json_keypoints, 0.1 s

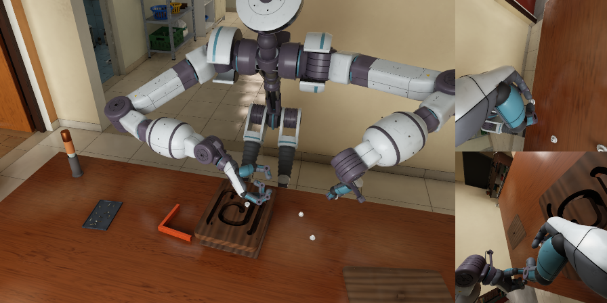R 585 114 189, -20 98 0, 70 14 -70, 15, tips 24 33 133, 26 83 135, 9 54 92. L 478 325 97, -19 -46 -87, 78 -61 15, 3, tips 24 -41 133, 27 -72 135, 9 -56 81. Base. Camera 1539 244 971, -79 -24 -56, -27 96 -2
{"right": {"points": [609.1, -3.2, 189.4, 572.9, 111.9, 201.8, 597.3, 116.9, 177.1], "thumb": [24.3, 33.2, 133.2], "index": [25.7, 83.3, 135.0], "middle": [8.7, 54.1, 92.4]}, "left": {"points": [500.8, 379.3, 201.3, 487.3, 317.8, 98.5, 469.7, 331.6, 95.1], "thumb": [24.2, -41.0, 132.6], "index": [26.9, -72.4, 134.7], "middle": [8.7, -55.5, 80.8]}, "base": [0.0, 0.0, 0.000]}

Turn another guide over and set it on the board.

{"right": {"points": [609.0, -3.3, 189.5, 572.9, 111.8, 201.8, 597.2, 116.7, 177.3], "thumb": [24.3, 32.8, 133.2], "middle": [8.7, 53.9, 92.1]}, "left": {"points": [508.0, 385.9, 203.7, 493.4, 316.2, 106.6, 477.2, 328.1, 102.6], "thumb": [24.4, -43.8, 131.4], "index": [27.0, -69.6, 133.4], "middle": [8.7, -55.6, 80.7]}, "base": [-0.1, 0.0, 0.000]}
